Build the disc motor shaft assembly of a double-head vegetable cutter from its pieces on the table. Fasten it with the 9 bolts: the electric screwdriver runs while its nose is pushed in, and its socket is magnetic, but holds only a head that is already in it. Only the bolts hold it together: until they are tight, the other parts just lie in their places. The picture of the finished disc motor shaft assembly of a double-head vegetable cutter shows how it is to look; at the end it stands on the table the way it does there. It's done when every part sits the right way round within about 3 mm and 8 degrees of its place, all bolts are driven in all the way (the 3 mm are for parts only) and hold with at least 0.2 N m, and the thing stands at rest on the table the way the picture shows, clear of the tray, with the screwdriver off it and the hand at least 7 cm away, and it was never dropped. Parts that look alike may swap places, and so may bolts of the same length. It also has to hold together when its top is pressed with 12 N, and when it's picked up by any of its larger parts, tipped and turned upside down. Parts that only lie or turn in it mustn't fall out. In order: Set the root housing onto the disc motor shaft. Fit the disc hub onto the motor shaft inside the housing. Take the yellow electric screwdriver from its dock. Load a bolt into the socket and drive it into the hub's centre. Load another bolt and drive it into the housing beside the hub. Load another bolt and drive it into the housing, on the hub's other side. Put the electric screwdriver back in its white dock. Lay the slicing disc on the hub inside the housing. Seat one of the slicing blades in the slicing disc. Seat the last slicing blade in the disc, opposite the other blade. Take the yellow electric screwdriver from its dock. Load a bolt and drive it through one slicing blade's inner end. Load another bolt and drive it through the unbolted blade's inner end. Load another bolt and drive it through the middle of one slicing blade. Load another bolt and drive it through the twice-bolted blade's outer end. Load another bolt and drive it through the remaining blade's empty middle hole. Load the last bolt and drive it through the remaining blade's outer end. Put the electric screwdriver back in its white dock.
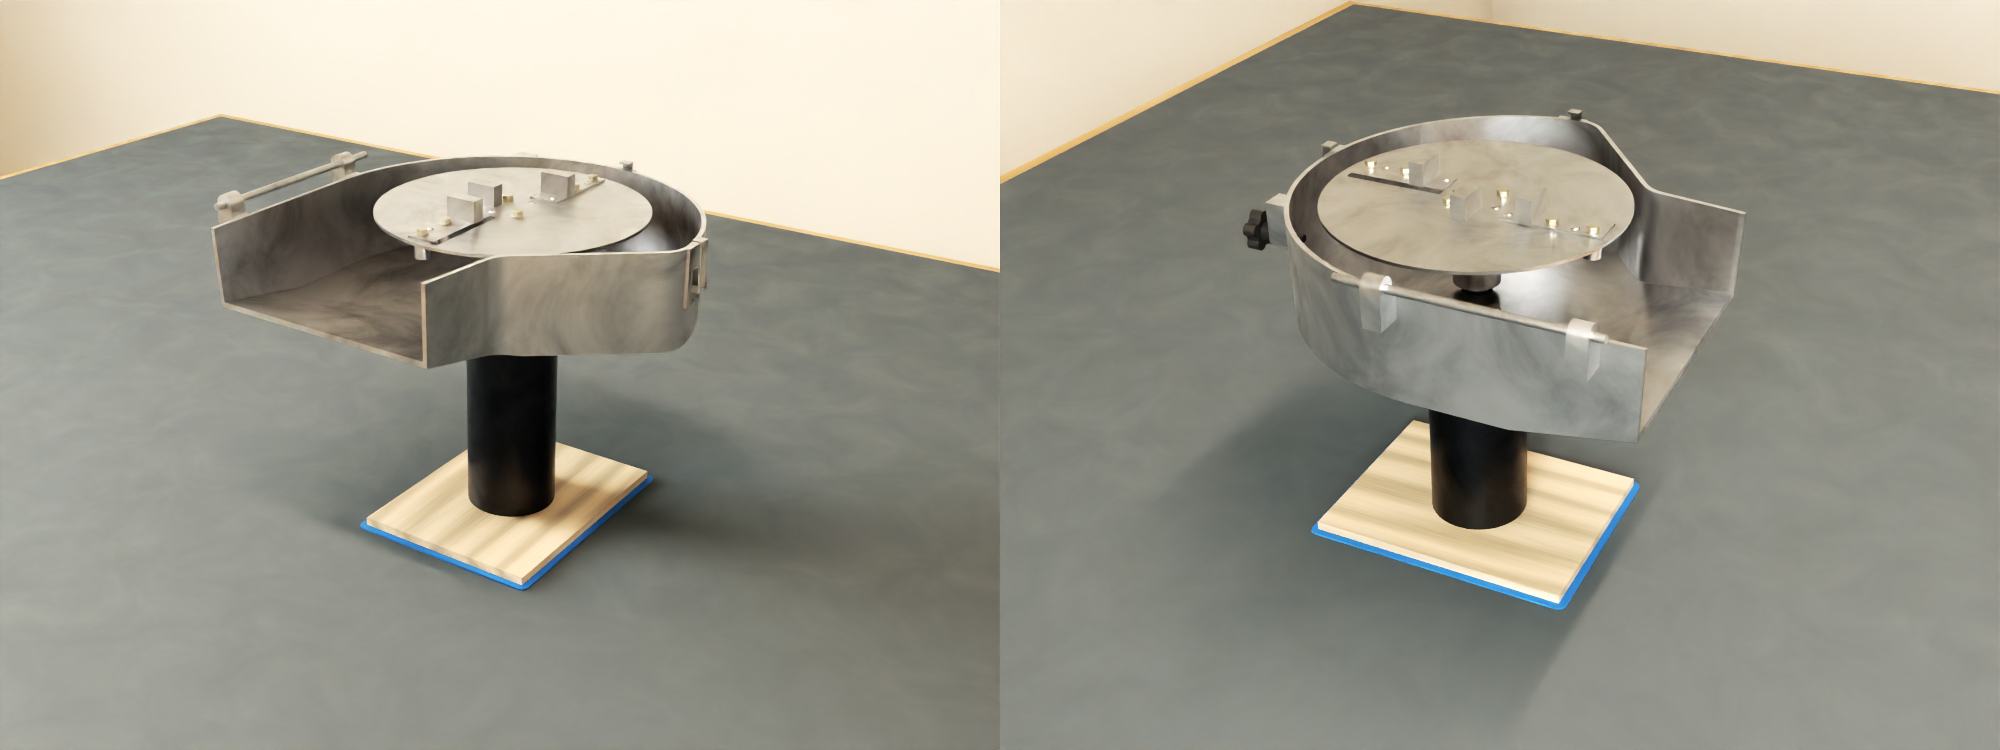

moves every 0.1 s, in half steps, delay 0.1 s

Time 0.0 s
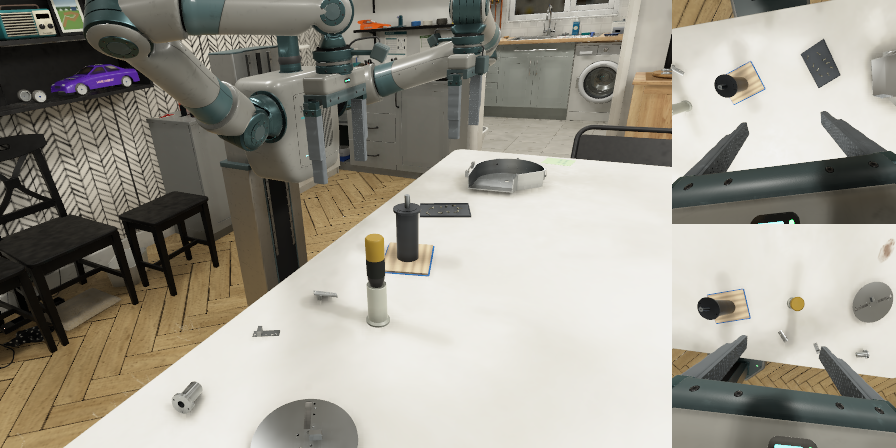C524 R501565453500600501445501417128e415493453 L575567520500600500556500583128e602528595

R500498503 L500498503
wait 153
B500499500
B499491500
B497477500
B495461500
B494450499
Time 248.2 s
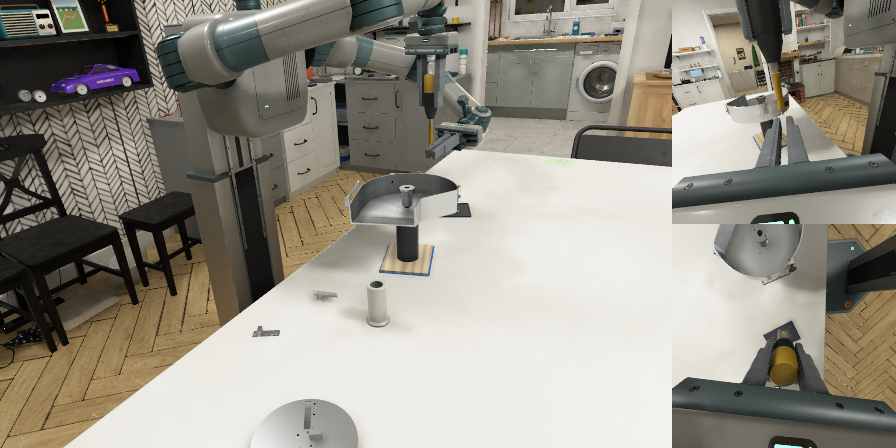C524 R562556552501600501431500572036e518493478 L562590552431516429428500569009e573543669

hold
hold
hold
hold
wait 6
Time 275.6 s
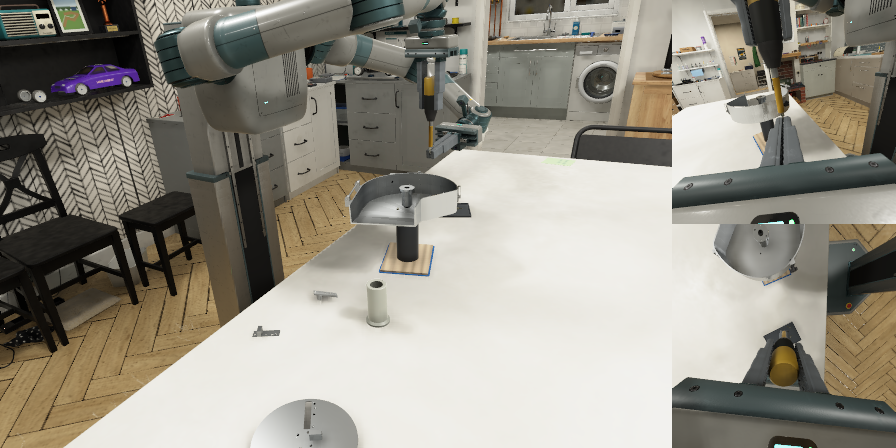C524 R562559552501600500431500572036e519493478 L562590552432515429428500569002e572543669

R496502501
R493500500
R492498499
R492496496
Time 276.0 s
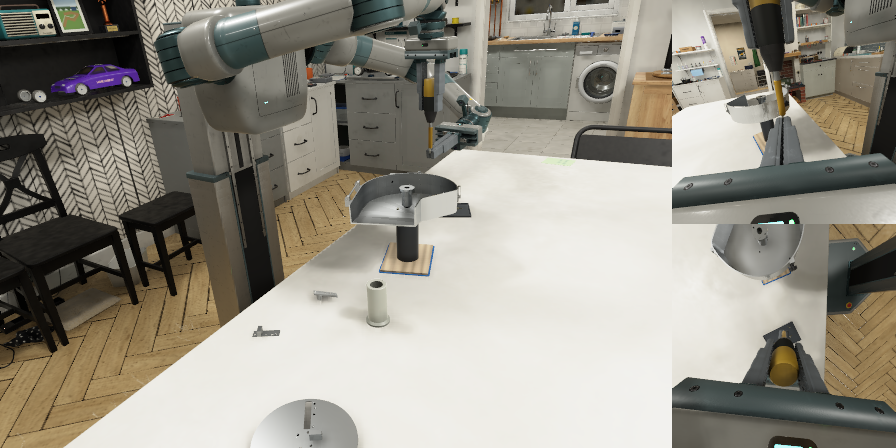C524 R562560552501600500431500572036e519493478 L562590552432516429428500569002e572543669

R496496495
hold
R499498498
R498498501
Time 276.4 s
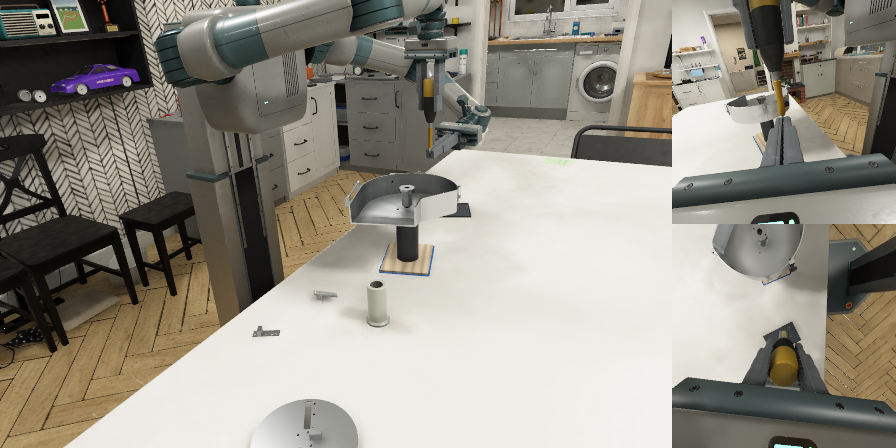C524 R562560552501600500431500572036e519493478 L562589552432515429428500569002e572543669

R497498502
hold
R494498499
hold
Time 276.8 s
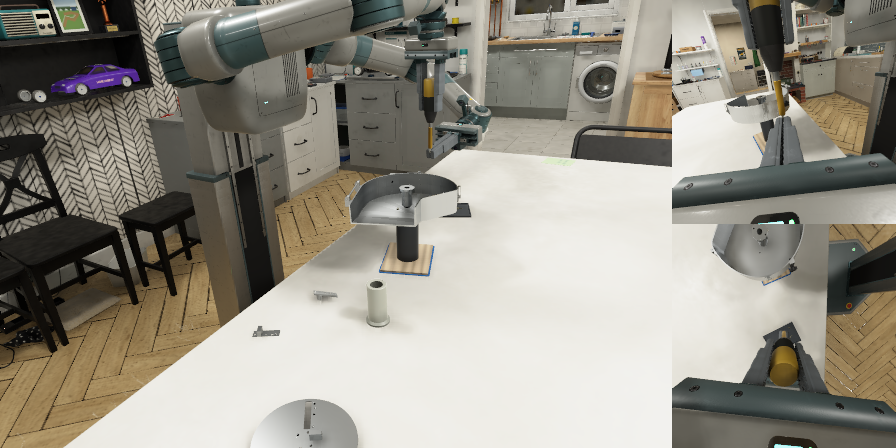C524 R562560552501600500431501572036e519493478 L562590552432516429428500569002e572543669

hold
R498498497503494500500
R497498500501462502500
R497498500500428500500
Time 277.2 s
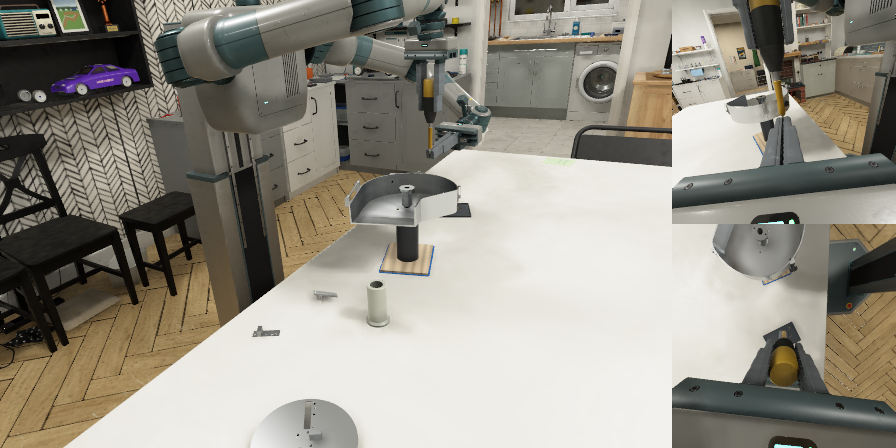C524 R562560552501600501430500571036e519494478 L562590552432516429428500569002e572543669

R496498501500402500500
R496498501502394499500
R497498500500390500500
R496498498500390500500
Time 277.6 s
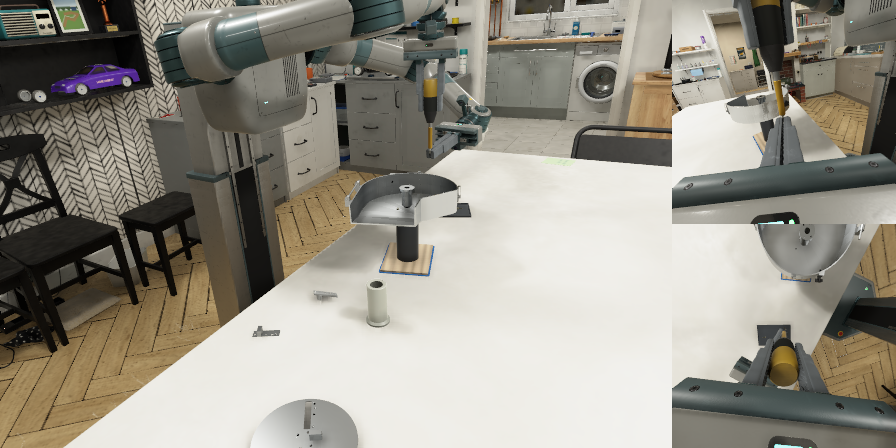C524 R562560552501600501404500527036e519496477 L562590552432516429428500569002e572543669

R497498500501388502500
R497498500501388502500
R497498500501388502500
R496498501500396500500
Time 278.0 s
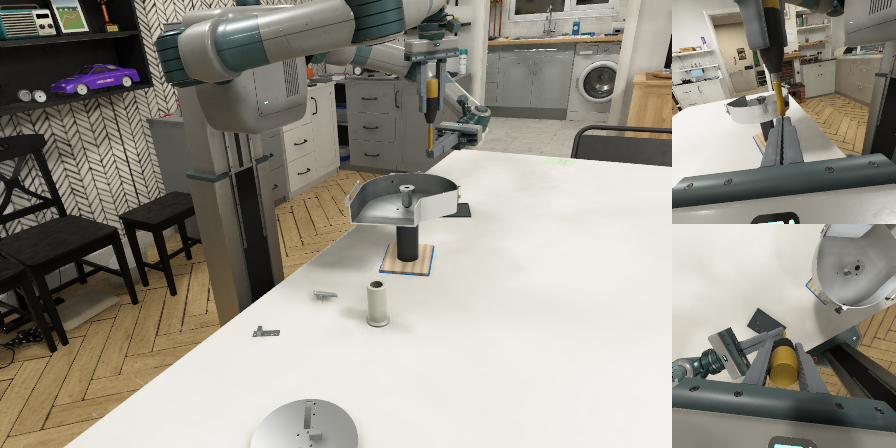C524 R562560552500600501406500465036e519498477 L562589552432515429428500569001e572543669

R496498501500428500500
hold
R497496500501486502500
hold
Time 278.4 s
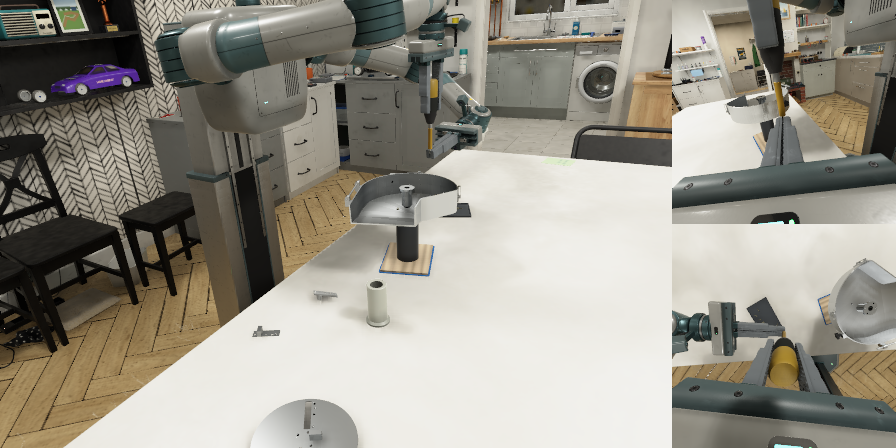C524 R562560552500600501427501432036e520500478 L561590552432516429428500569001e572543669

hold
hold
hold
hold
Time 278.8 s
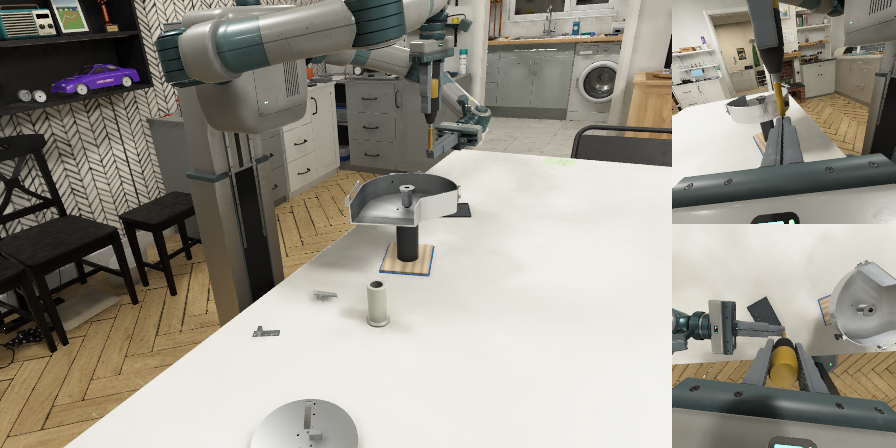C524 R562560552499600501428501431036e520500478 L562589552432515429428500569001e572543669

L497500500500500500514
R496498501 L497500500500500500509
hold
hold
